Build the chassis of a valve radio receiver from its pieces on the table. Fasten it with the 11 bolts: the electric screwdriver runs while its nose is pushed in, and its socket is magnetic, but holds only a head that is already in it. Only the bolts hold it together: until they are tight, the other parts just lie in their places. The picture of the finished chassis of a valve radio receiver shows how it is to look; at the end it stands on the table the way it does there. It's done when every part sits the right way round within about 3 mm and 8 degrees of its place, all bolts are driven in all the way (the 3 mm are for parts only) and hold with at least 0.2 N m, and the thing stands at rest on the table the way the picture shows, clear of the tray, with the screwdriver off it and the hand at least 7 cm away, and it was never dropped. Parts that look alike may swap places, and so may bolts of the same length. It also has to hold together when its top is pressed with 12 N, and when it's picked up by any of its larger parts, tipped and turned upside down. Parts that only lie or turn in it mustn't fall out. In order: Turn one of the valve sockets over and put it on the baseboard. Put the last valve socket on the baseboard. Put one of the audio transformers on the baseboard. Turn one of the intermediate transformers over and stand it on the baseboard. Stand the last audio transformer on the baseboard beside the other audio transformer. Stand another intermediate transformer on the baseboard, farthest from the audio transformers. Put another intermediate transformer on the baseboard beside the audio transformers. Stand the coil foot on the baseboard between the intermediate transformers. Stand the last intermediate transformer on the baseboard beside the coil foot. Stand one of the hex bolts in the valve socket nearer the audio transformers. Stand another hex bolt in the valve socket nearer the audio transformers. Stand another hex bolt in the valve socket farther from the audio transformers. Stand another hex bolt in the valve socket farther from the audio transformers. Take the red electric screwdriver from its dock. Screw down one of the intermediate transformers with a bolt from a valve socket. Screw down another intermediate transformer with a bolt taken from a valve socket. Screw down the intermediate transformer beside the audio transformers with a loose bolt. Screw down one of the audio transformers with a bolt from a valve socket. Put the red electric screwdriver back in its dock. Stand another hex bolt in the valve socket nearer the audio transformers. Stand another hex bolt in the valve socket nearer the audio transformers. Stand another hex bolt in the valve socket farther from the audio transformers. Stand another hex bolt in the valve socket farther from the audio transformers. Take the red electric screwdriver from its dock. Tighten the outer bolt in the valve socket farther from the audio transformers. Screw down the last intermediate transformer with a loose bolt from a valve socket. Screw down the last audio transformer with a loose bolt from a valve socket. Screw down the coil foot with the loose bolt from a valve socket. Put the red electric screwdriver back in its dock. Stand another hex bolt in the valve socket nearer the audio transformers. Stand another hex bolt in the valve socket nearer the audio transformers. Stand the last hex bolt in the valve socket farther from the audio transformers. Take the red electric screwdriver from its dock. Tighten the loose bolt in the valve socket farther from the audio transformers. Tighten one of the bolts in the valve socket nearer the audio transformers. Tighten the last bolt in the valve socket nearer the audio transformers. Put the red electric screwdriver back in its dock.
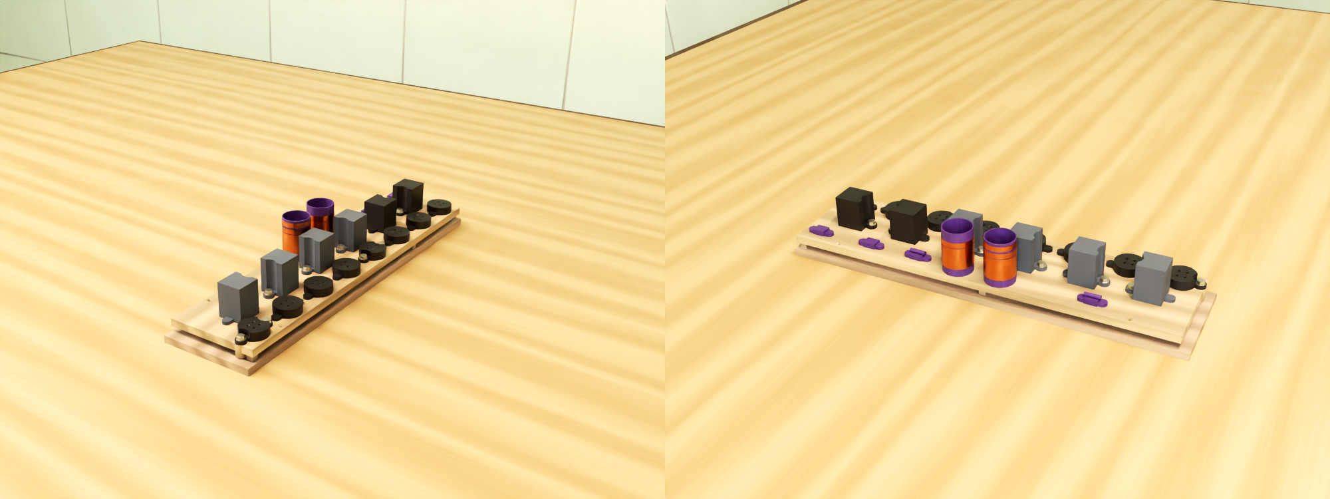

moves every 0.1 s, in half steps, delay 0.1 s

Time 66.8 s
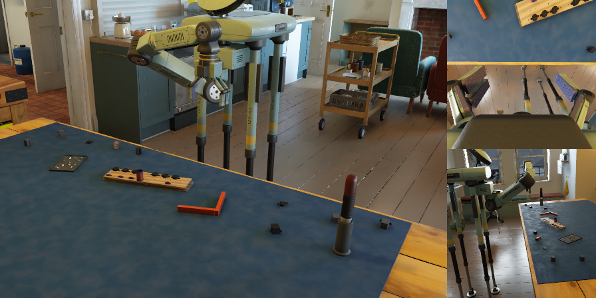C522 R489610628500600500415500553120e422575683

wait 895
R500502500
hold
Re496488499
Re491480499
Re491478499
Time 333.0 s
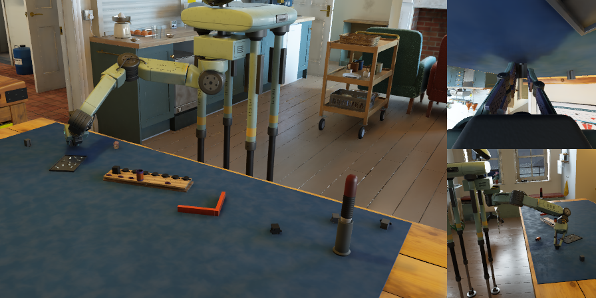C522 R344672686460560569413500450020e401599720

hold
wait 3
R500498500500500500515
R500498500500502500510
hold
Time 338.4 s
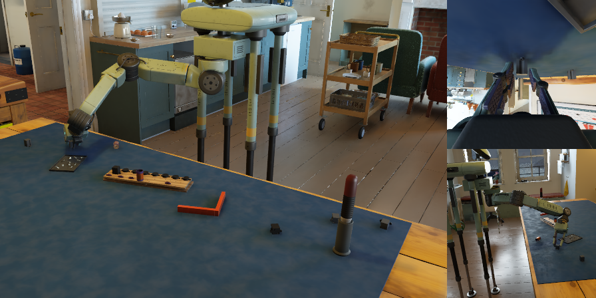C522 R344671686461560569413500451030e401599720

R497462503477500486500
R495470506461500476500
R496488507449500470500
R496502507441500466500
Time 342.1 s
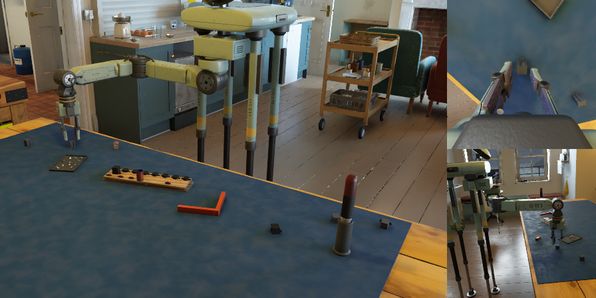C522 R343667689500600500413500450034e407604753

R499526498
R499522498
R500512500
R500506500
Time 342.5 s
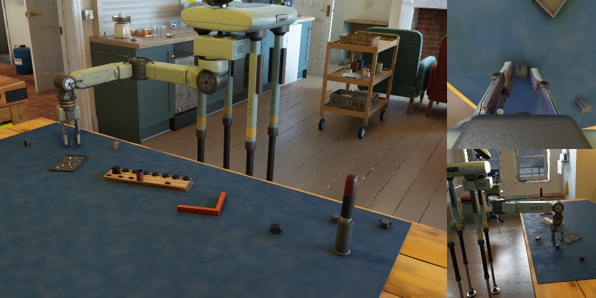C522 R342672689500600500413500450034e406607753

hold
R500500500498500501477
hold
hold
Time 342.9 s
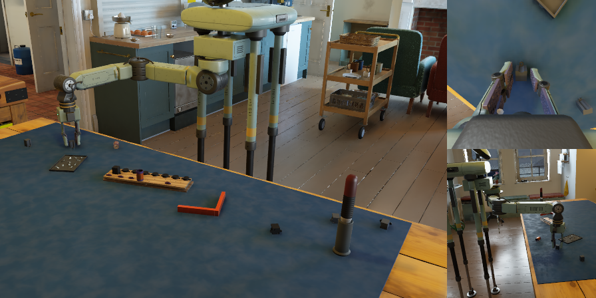C522 R342672689500600500413500450034e406607753

hold
hold
hold
hold
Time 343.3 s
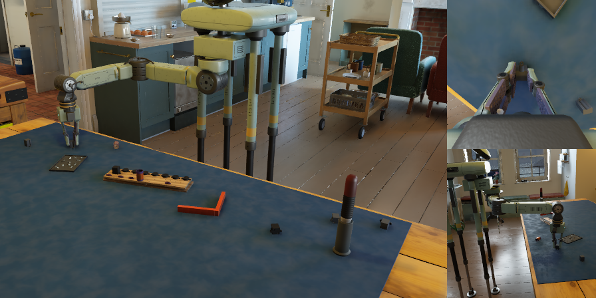C522 R342672689500600499413500450020e407607753

hold
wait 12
R500496500
R499482498
R501462498
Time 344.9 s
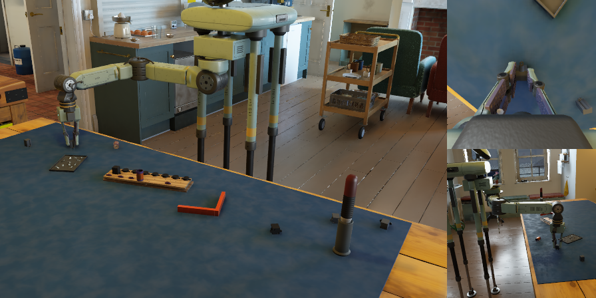C522 R342672689500600499413500450020e407607753

R505442494502498499500
R515434489502496499500
R541450469500490500500
R565474453500486500500
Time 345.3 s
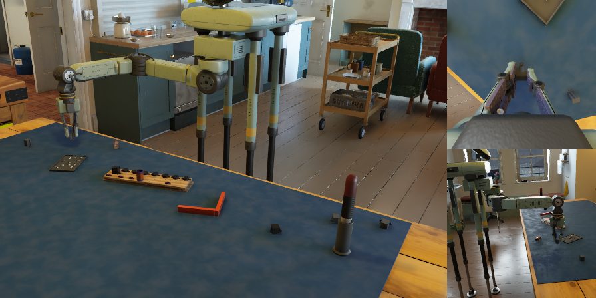C522 R345659687500600500415500448020e407600753

R577488445499484498500e501498504
R581494444499484498500
R581500444499484498500
R583502443499484498500
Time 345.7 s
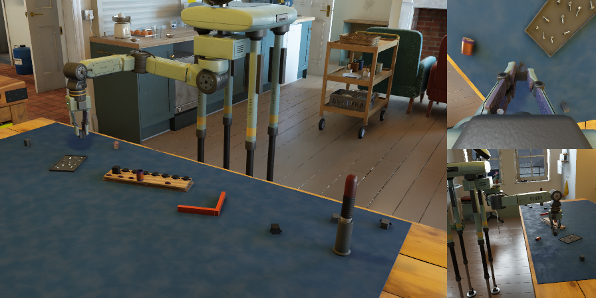C522 R360657676499600500421499439020e407599753

R582498439499484498500
R577498437499484498500
R579502436500484500500
R578504441500484500500
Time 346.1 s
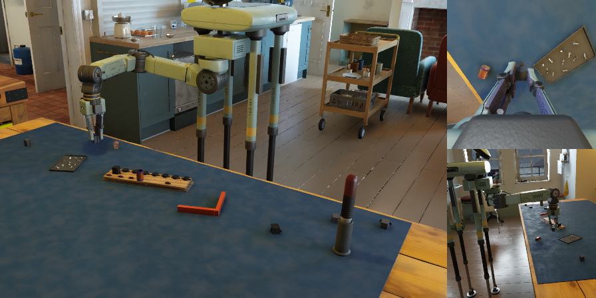C522 R377657663500600500429500430020e406598749

R582500441499484498500
R584498439499484498500e488502454
R579500438500484500500
R576506439500484500500
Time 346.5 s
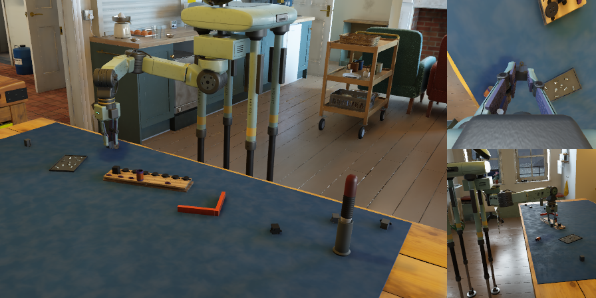C522 R395657650500600500438500422020e404597740

R575504437499484498500
R574500442499484498500
R577496445500484500500
R582496446498482501500
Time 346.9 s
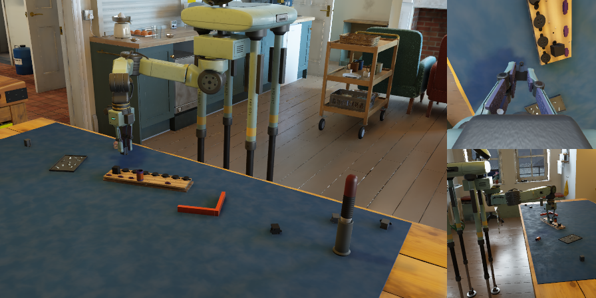C522 R412657637500600500448500415020e402596727

R582498441498482499500e501504427
R581500436499484498500
R579500436500486500500
R582498439500484500500
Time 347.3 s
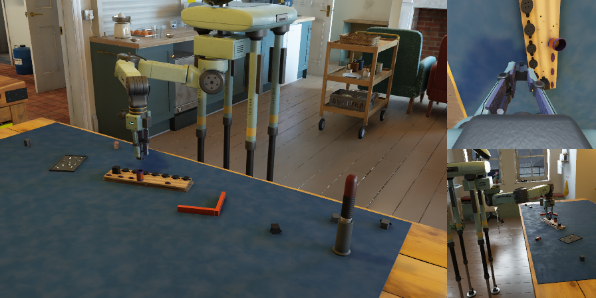C522 R429657624500600500459500409020e402596710

R578494441498484501500
R576494439498484499500
R565504451499486498500
R552514463500490500500e518514449
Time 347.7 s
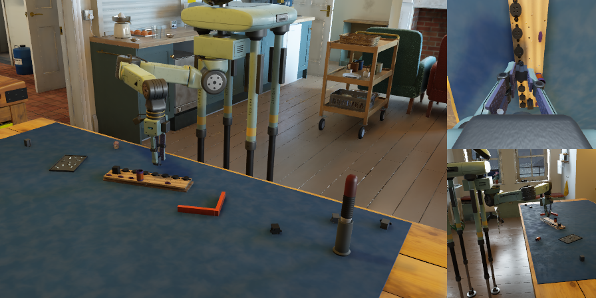C522 R447656610500600500470500405020e407595692

R527528479498494501500
R510538493
R504538499
R502530499
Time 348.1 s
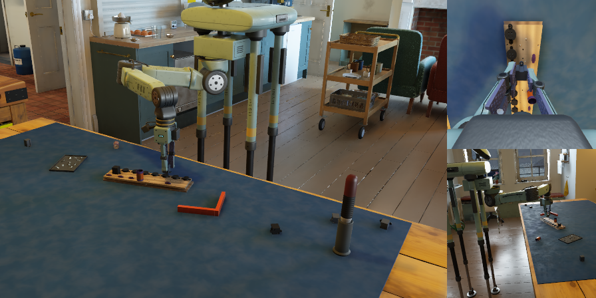C522 R454662605500600500475500403020e409598684

R502514499
hold
hold
hold
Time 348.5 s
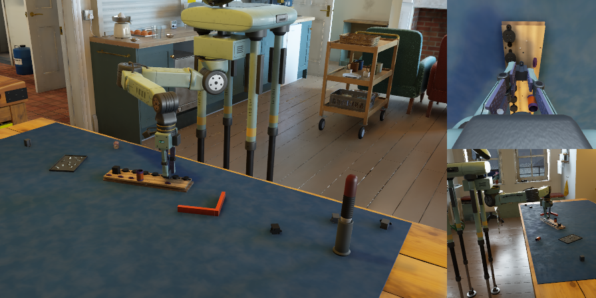C522 R454666605500600499475499403020e409600684

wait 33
R500504500
R498506499
R498508499
R498506499
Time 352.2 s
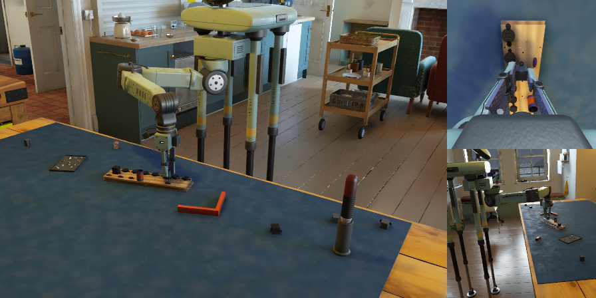C522 R454666605500600499475499403020e409600684

R499504498
R500504500
R500504500
hold
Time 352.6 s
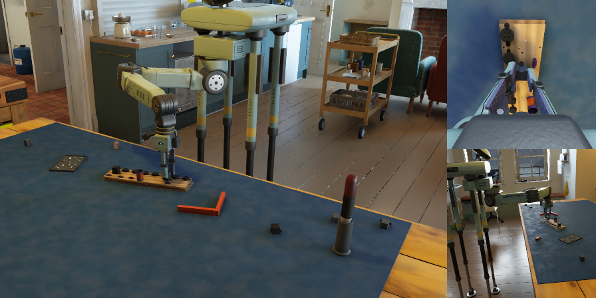C522 R454667605500600499475499403020e409601683

R500502500
R500504500
R500504500
R500506500
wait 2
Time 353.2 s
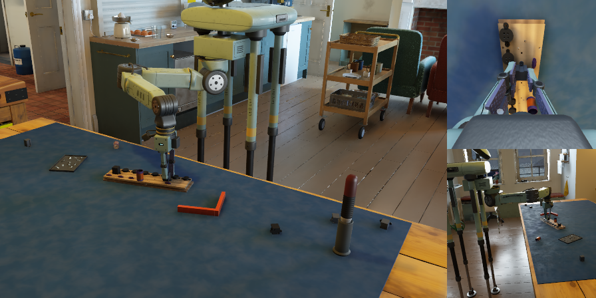C522 R454668604500600499475499403020e409601683

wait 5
R500502500
R500500500500500500514
R500500500500500500505
hold
hold
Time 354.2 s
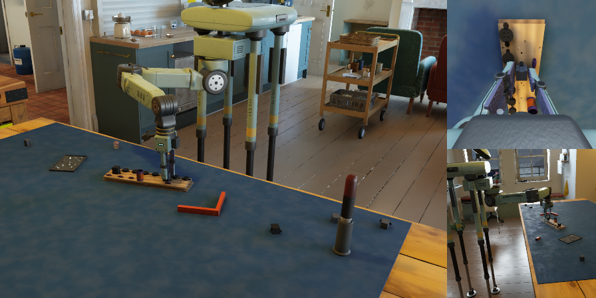C522 R454668604500600499475499403025e409601683

R500496500
R499482498
R499470498
R502470499
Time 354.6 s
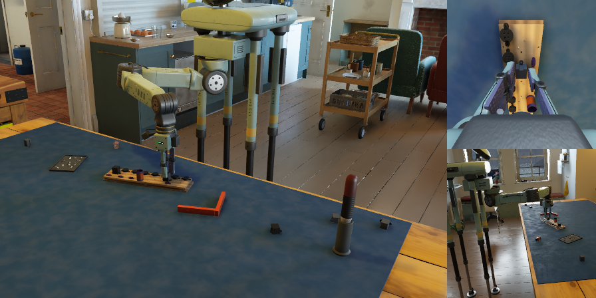C522 R454665604500600499475499403025e409600683

R502476501
hold
hold
hold
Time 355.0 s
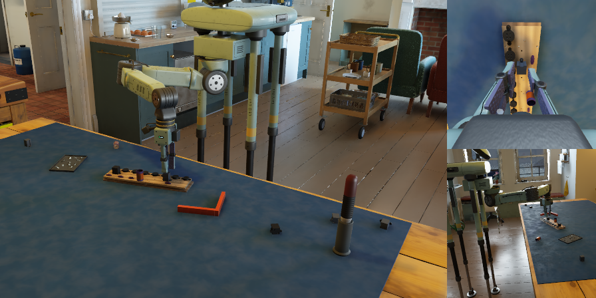C522 R454661604500600499475499403025e409598684

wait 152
R500494500
R498482501
R501468498500494500510
R509456489498480501500
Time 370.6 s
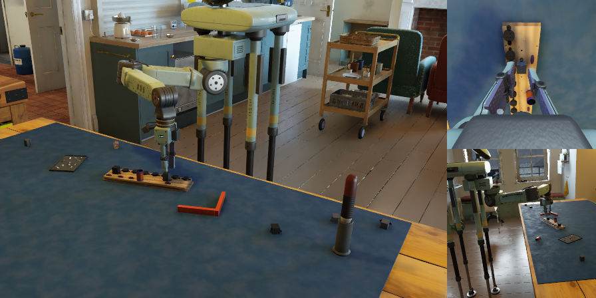C522 R454660604500600499475499403025e409597684

R521458481496462501500
R533476471492444500500
R544492466490430501500
R548500460490424503500
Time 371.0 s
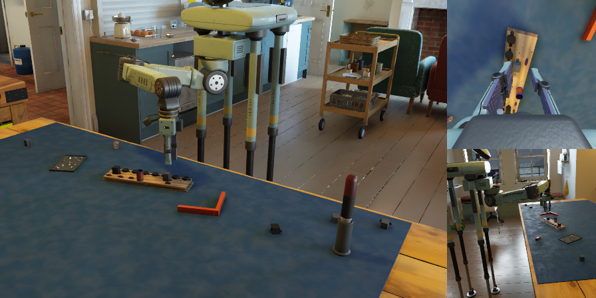C522 R459652600500600495509495401035e412595679

R550500460489424505500
R548500460490424507500e520516463
R547500463490424507500
R549502462488424508500
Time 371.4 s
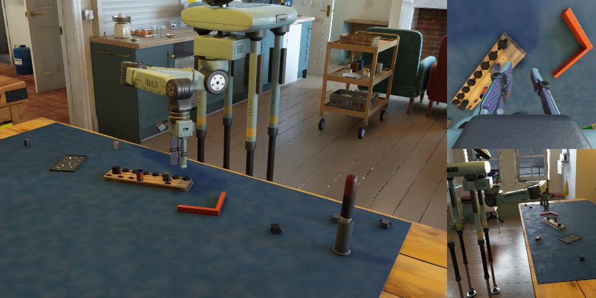C522 R469652592501599489556491418035e416597672

R547500463488426510500
R545498463487424512500
R541498464487426512500
R544498466488426514500
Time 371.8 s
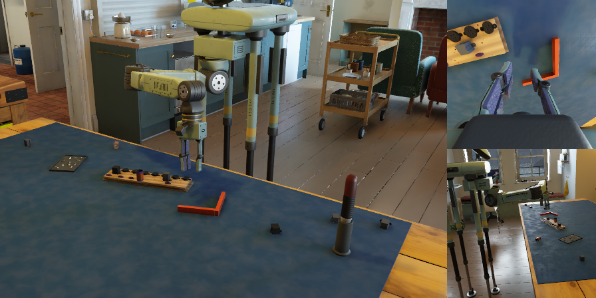C522 R479652584502598482592492463035e421598665

R544498466488428516500
R548498465488426516500
R550500464489426518500
R548502465487428519500
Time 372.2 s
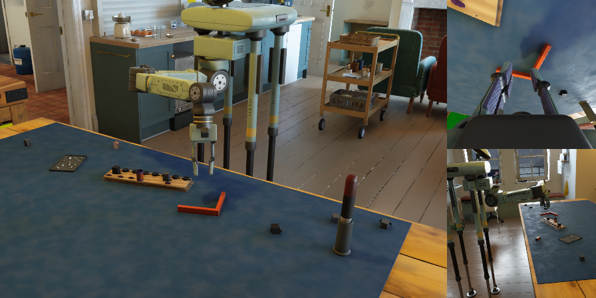C522 R489651576503597474598502518035e427598658

R548502465486428521500
R544502466488428522500
R543500464488430522500
R545500463486430523500
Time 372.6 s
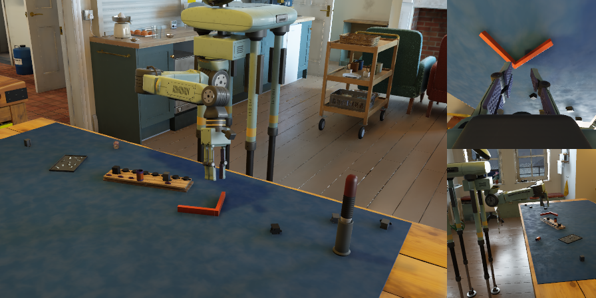C522 R499652568503595468573520566035e434598652

R547500463485430526500
R549500462485430527500
R547500463486430529500
R547500461487430531500
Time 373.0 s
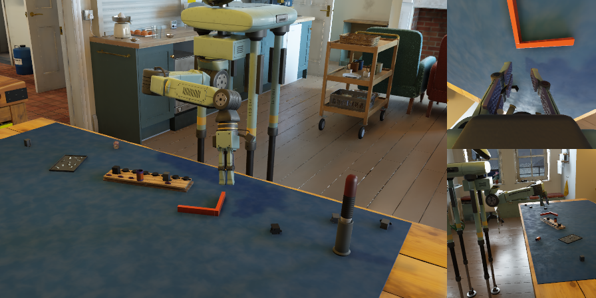C522 R509652560504592461525537589035e441597646

R547500463487430531500
R547498463485430532500
R545498463485432534500
R545498463486434536500
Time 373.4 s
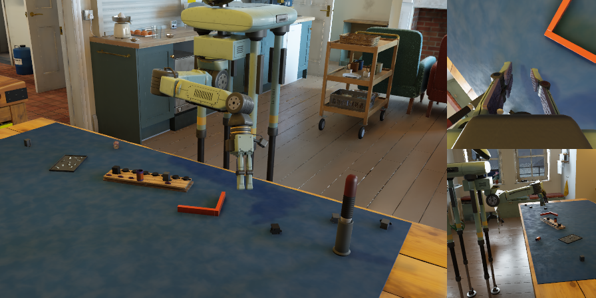C522 R520652551505589454468545583035e450596641

R545498461486436536500
R545500461484434536500
R540500467485442534500
R523500480491468519500
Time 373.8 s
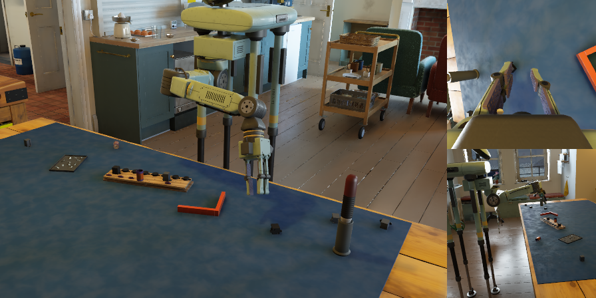C522 R531652542506585447418535545035e462595636

R508498493497490505500
hold
hold
hold
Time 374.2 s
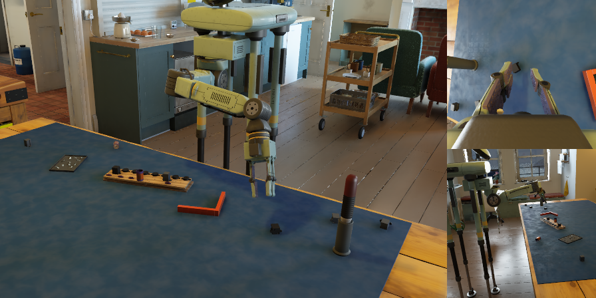C522 R533652540507584446412531537035e463595636

hold
R512500490495484512500
R530500474490458528500
R542500466488446537500
R540502467486446538500
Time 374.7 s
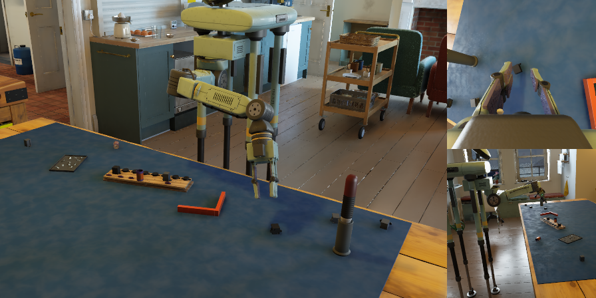C522 R536652538506582444405523523035e467595635

R530516476488458531500
R519534486493474519500
R508546493497486509500
R504548499
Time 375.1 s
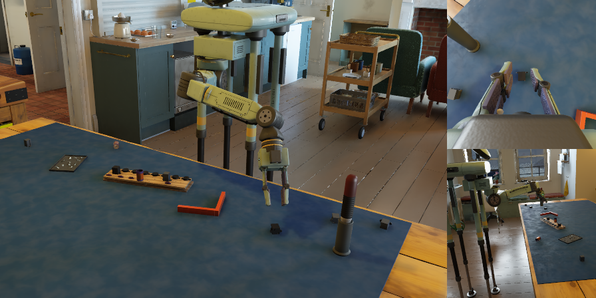C522 R542656532506580440400501491035e475597633

R498544501
R498540501
R498526501
hold
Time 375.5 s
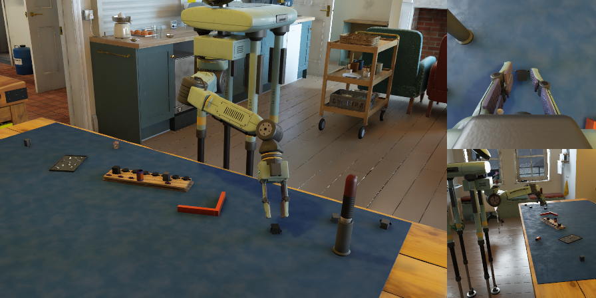C522 R543665532507579440401500489035e475602632

hold
hold
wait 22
R500502500
R498512501
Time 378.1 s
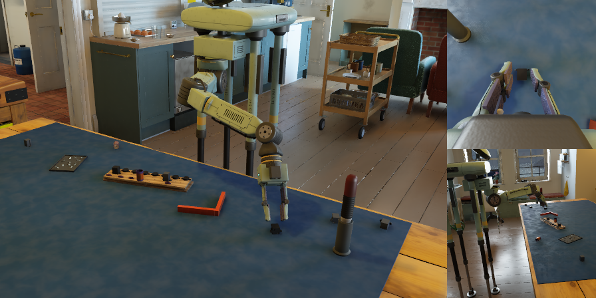C522 R543667532507579440401500489035e475603632

R497520503500498500500
R497522503
R498520501
R502516499
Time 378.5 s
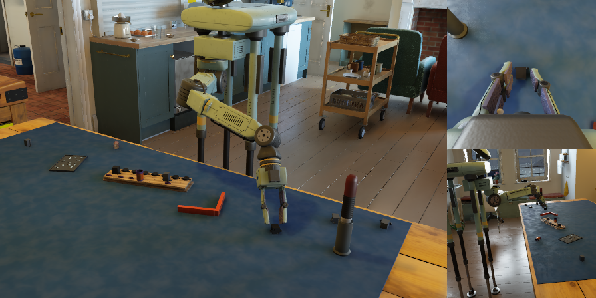C522 R542670533507579440401500488035e474604632

R502514499
hold
R500502500
R500500500500500500477
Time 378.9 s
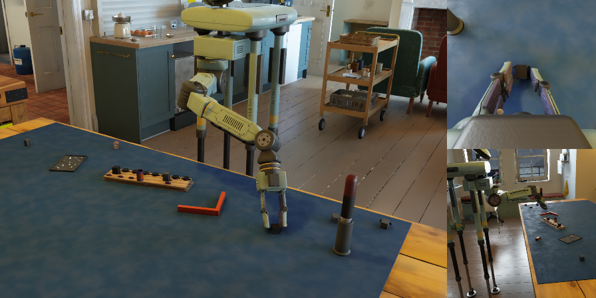C522 R542673532507579440401500488035e475606632

hold
hold
hold
hold
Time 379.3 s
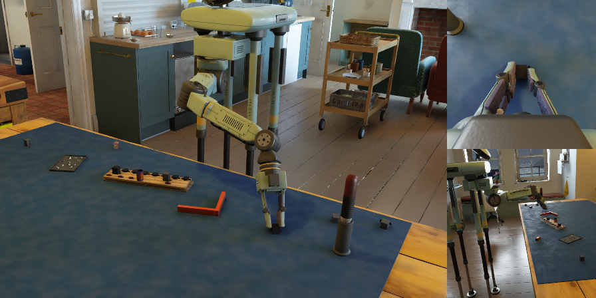C522 R542673532507579440401500488021e475606632

hold
hold
hold
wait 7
R500496500
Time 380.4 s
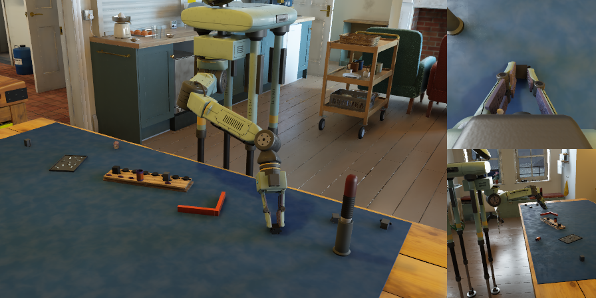C522 R542673532507579440401500488021e475606632

R499482498
R498466499501500498500
R487448504505506490500
R471440515511514482500
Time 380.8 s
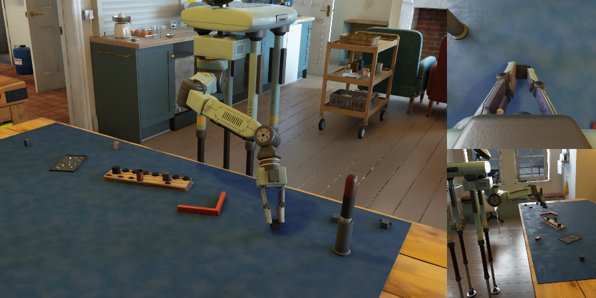C522 R542668532508580440401502488021e474604632

R445460533523528466500
R425486548535540452500
R414502554541546448500
R415504557543548449500
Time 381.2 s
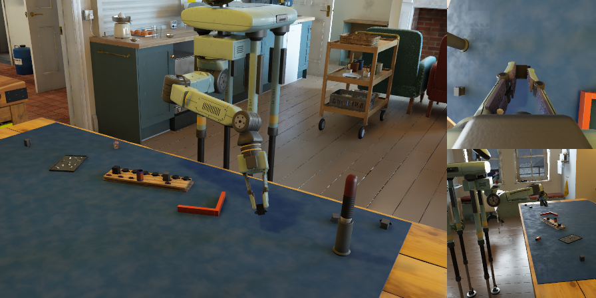C522 R529660540519586453405529515021e460601636

R413502558548548452500e418536540
R413502556551548455500
R409504553554550458500
R411504550557550462500
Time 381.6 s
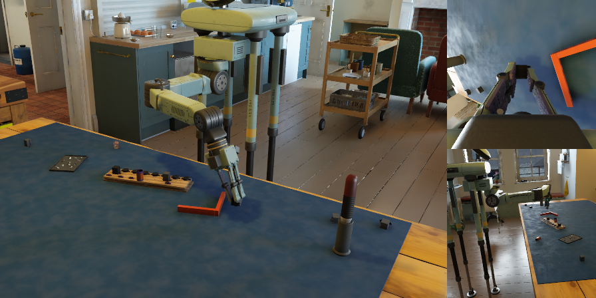C522 R510661553537589474433545559021e442608645

R413504552559548467500
R418502552558546472500
R425500550557542474500
R436502543550536480500
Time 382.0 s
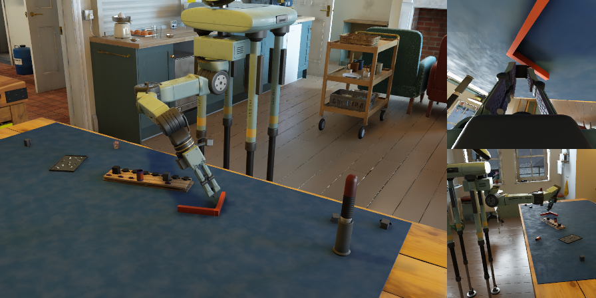C522 R492661564552585495469525592021e432613652

R450512534540526486500
R467524523527516492500
R483532512516510497500
R492536507
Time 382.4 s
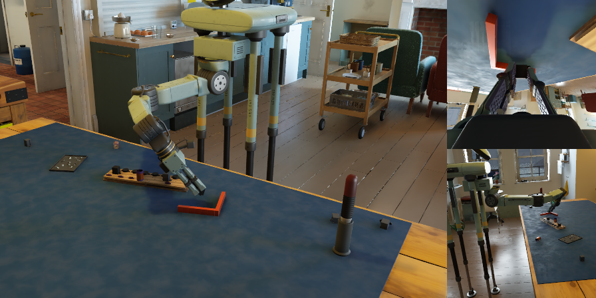C522 R482664570560580506488502599021e429616655

R499536502
R502530499500500500500
hold
R500504500
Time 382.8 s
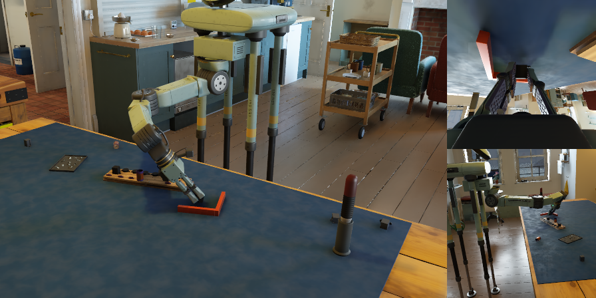C522 R482671570560579507489500599021e429620655

hold
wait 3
R500502500
R500508500
R500510500
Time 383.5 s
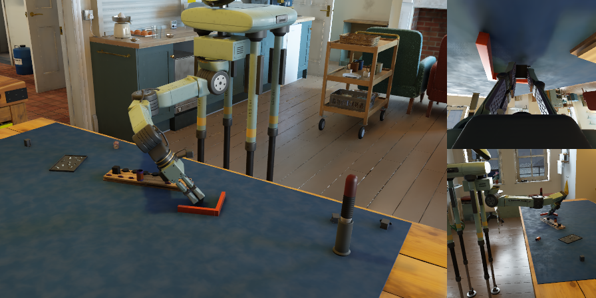C522 R482671570560580507489500599021e429620655

R500510500
R499508498
R500500500
hold
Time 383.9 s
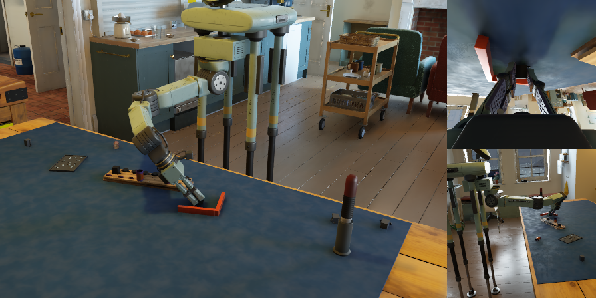C522 R482672570561579507489500599021e429621655

hold
hold
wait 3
R500500500500500500514
R500500500500500500511
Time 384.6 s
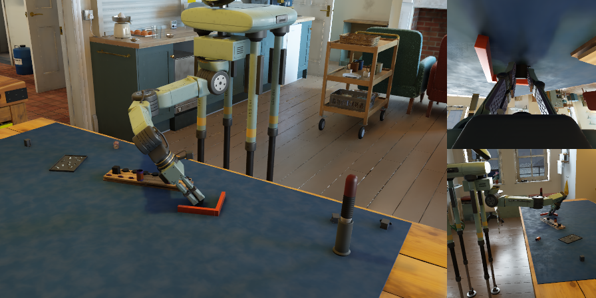C522 R482672571560580507489500599021e429621655

hold
hold
hold
hold
